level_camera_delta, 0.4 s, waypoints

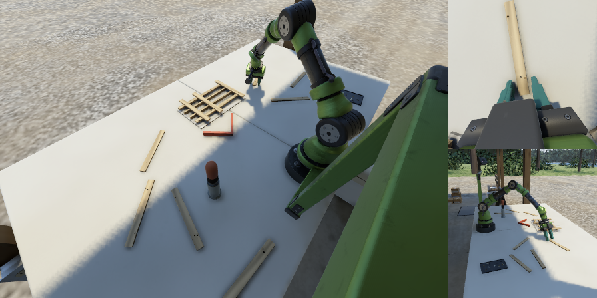R 183 520 873, 17 88 44, 94 0 -35, 38. Camera 1297, 0 80 59, 100 0 0

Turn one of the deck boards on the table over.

R500502500500500500462
